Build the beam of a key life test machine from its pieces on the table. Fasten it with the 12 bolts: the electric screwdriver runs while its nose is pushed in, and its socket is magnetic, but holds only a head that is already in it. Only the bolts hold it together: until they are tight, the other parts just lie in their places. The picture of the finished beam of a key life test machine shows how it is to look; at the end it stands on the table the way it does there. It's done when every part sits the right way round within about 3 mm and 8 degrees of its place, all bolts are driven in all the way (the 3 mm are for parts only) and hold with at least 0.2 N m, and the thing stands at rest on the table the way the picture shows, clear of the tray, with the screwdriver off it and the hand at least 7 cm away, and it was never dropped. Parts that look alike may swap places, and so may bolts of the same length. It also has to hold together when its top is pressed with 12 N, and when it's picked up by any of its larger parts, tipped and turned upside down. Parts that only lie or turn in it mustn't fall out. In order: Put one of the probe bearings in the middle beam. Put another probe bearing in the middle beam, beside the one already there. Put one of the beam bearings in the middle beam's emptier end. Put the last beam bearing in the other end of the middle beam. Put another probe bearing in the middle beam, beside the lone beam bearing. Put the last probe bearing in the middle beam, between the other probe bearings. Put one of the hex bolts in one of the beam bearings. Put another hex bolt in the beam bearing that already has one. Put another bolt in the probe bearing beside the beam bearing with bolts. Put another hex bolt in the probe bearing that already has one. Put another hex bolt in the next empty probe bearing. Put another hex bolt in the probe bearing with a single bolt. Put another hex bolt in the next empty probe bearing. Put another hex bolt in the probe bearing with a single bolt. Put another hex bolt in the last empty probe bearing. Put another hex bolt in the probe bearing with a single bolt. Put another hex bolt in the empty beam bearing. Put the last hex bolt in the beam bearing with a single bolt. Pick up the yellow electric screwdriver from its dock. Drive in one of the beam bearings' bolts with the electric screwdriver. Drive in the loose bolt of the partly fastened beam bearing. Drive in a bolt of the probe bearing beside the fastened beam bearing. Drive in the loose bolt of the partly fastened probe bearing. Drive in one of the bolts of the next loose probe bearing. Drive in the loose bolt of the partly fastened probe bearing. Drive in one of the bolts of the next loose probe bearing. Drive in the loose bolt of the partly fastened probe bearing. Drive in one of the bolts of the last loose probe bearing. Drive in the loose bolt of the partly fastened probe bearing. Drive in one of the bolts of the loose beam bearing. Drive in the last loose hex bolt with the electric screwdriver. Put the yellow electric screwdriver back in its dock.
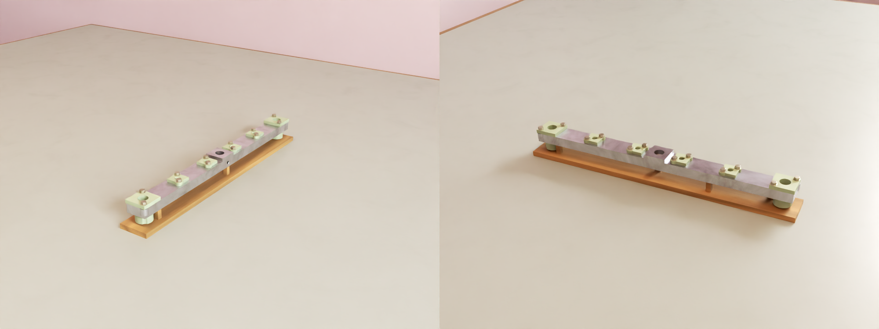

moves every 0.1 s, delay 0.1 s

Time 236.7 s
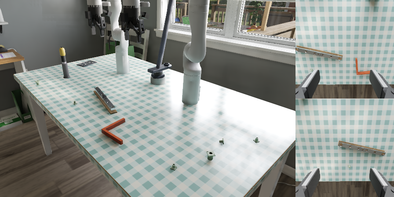C526 R430559568500600500566500425085e441470645 L482557518500600500566500425085e559469532

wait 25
L500500500500500500460
L501501497500498500460
L503503493500496500460
L506507485500492500466
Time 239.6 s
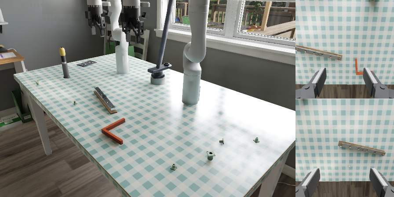C526 R430559568500600500566500425085e441470645 L483558516500600500568500427045e559469532

L508511479500488500500
L510515470500483500500
L513518464500480500500
L516518459500477500500
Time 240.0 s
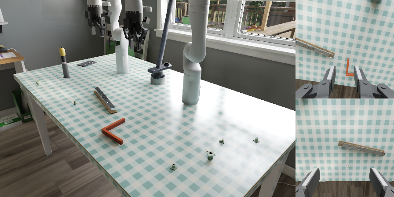C526 R430559568500600500566500425085e441470646 L487564505500600500583500444034e559469532

L518517458500476500500
L518517457500475500500
L518517456499476500500
L518517456499476500500
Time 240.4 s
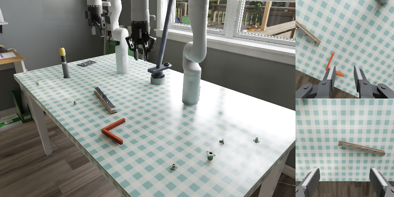C526 R430559568500600500566500425085e441470646 L495571486500600500597500477034e555469530

L517516456499476501500
L517516457500475500500
L518516458500475500500
L518517457499476500500
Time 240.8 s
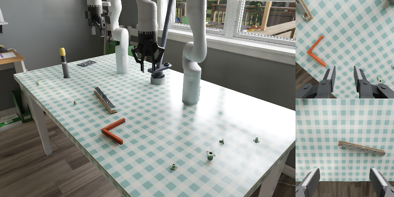C526 R430559568499600500566500425085e441470646 L502579468500600500599500513034e548470525

L518516456499476500500
L518517456499476500500
L517519456499476500500
L516519456500476500500
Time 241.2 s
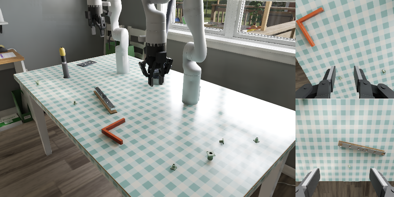C526 R430559568499600500566500425085e441470646 L510586449500600500588500547034e539472514

L517519457500476501500e477512470
L517519458499476501500
L516519459499476500500
L516521459499475500500
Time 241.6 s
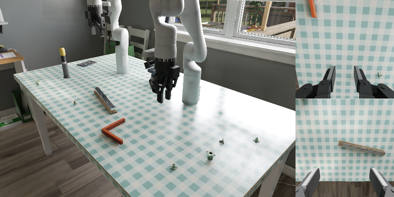C526 R430559568499600500566500425085e441470646 L517594432500600500566500575034e530479501

L517525459499475500500
L516528461500476500500
L514528462500476500500
L513531466499476501500
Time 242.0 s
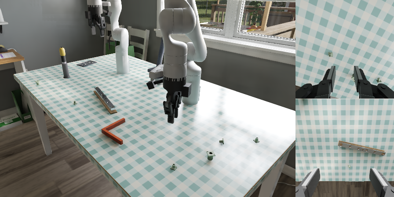C526 R430559568499600500566500425085e441470646 L524605415501600500535500594034e524488484

L511535470499477501500e488527468
L510537476499480500500
L507536482499484500500
L505531489499488500500
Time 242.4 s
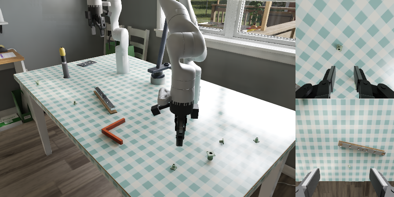C526 R430559568499600500566500425085e441470646 L528619405501600500508500600034e520497473

L502525494499492500500
L499517498
L500510500
L499503500
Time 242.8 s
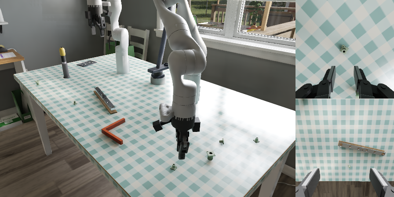C526 R430559568499600500566500425085e441470646 L529628403501600499498501600034e518504467

hold
L499500501
hold
hold
hold
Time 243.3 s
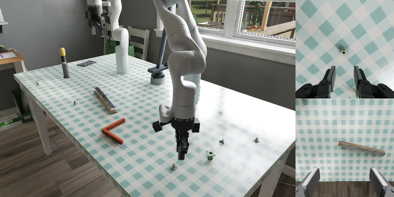C526 R430559568500600500566500425085e441470645 L528629403501600499499501600034e518504467

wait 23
L500501500500500500490
L498505499
L495510499
L491515499
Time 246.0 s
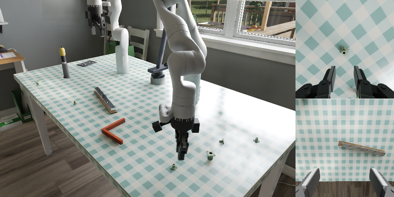C526 R430559568500600500566500425085e441470645 L528630403501600499499501600025e517505466

L489517499
L490518499e491512494
L494516499
L497512499500499501500
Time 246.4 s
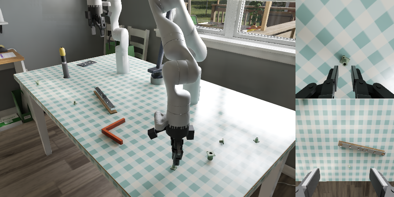C526 R430559568499600500566500425085e441470645 L524637402501600500499500600024e514509464

L499509500
L500507500500500500500
L499504501
hold
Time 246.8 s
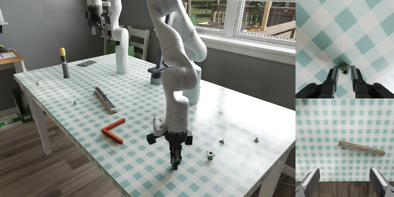C526 R430559568500600500566500425085e441470645 L523641402500600500498500600024e514511463

hold
hold
L500499500500500500476
hold
hold
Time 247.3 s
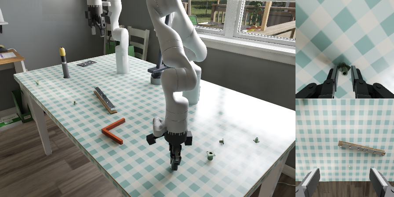C526 R430559568500600500566500425085e441470645 L523641403500600500498500600023e514511463

hold
hold
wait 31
R500500499500500500460
R501502495499501498460 L500497500
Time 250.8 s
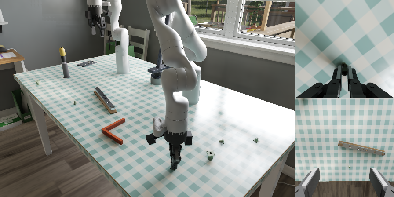C526 R430559568499600500566500425085e441470645 L523641402500600500498500600009e514511463

R503504489498503495460 L500493500
R504506480497505490460 L499486501501498502500
R506508471495506486476 L498480503502496504500
R507512460493508482500 L497473505504494507500
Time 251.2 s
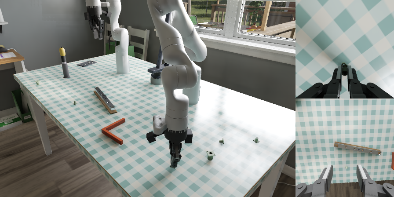C526 R432561562509600496562491422033e437471640 L523637403499600500496500600009e516508464

R508514452493510478500 L494468509506491510500e519486503
R507515448493511475500 L490466513508488513500
R507515447493511474500 L488467518510486515500
R508515447494511474500 L486470523512486516500
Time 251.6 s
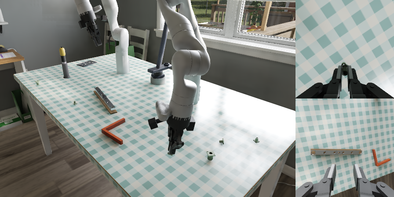C526 R435566542538591484543467416033e422478627 L520624408483598508483489598009e525501466

R508515447495510474500 L483472527513486517500
R509515447495509473500 L480475530514486516500
R511515448496509472500 L479478532515486515500
R514514448497508472500 L478480533516486515500e513496500
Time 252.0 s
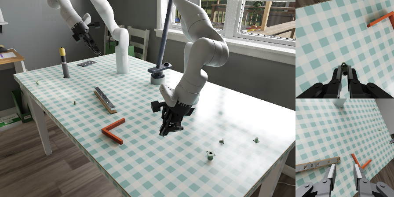C526 R439573520566570472516451414033e404493611 L512612419459589519468467589009e534496468

R517513449497507472500 L478481533517487515500
R521513450498506472500 L478482533518488515500
R525513453499506472500e474560463 L479484534519489514500
R530510459499504474500 L479485534519489514500
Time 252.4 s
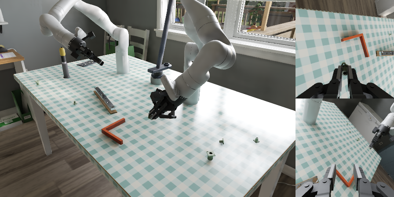C526 R446579499584540464488449415033e390516595 L503604433438573529462440570009e539495467

R531508466499503477500 L479486534519490513500
R527505474499503483500 L479486535520491513500
R523503482499502488500 L479486535521492513500
R516500489499502493500 L479487535522493513500
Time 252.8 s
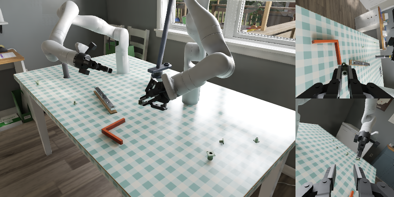C526 R458582486591514461471455416033e387533585 L494598448421550536467417545009e543496465

R510502495500501496500 L479488535522494512500e500515484
L479487535522495512500
L479485535521496512500
R501499500 L480484534521497512500
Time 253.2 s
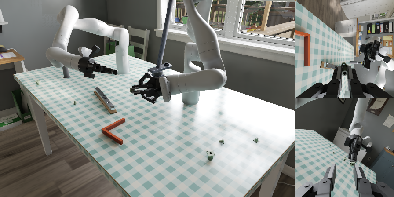C526 R461583484591509460468456416033e387536584 L484592463412523540481403514009e543502458

L482484532521498511500
L485486526518499509500
L488489520514500507500e500517486
L491492514510501505500e505512489
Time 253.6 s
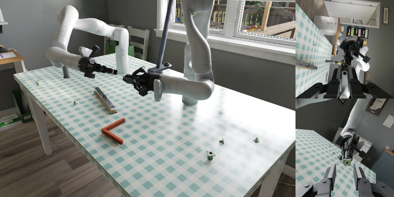C526 R461582484591509460467456416033e387535584 L477585475409499541495401486009e542510452

L495495509506500503500
L498498504502500502500
hold
hold
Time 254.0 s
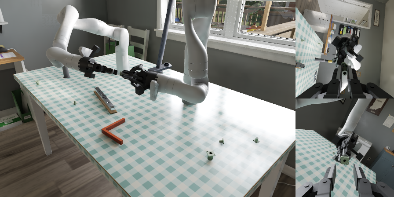C526 R461582484591509460467456416033e387535584 L475583478409492541499402479009e543512450

hold
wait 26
R501500500
R503501499499500500500
R507501497
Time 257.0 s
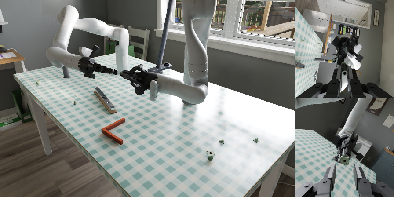C526 R462582484591509459467456417033e387536584 L475583478409492541499402479009e543512450

R511502496
R512501495499500499500
R509501496
R507501496
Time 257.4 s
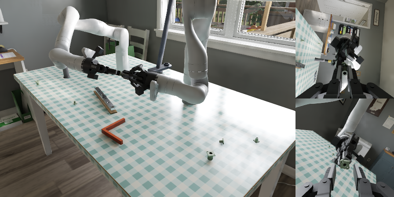C526 R466583482591508460467455417033e389537582 L475583478409492541499402479009e543512450

R506499497
R505500498
R504500498
hold
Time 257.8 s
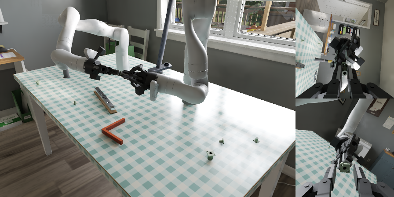C526 R468583481591508459467455417033e390537581 L475583478409492541499402479009e543512450

hold
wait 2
R500500500500500500467
hold
hold
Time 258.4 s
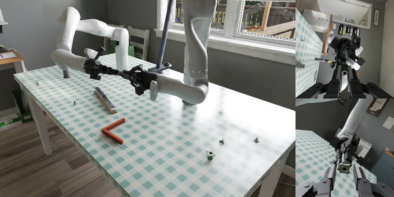C526 R468583481591508460467455417029e390537581 L475583478409492541499402479009e543512450

hold
hold
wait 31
L500500500500500500514
L500500500500500500513
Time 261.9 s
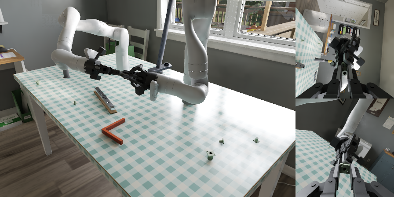C526 R468583481591508460467455417019e390537581 L475583478409492541499402479009e543512450

hold
hold
hold
R498500501 L502500500
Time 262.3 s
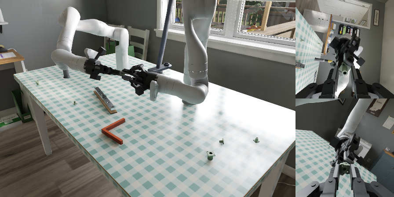C526 R468583481591508460467455417019e390537581 L475583478409492541499402479022e543512450

R494500503 L506500499
R488500506502501502500 L511501496499500499500
R484500510504501503500 L517502493497500499512
R479500514507502505500 L524503489493500498500
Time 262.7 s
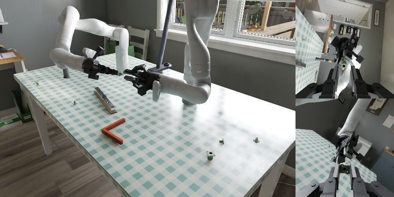C526 R464583483590511459467456416019e388534584 L480584477409493541498402480022e546512450

R477503518511503506500 L530504487489500496500
R475504521514505509500 L533504486485501494500
R477509525517506511500e514454522 L534504486481501493500
R480513528518507512500 L536504484479502492500
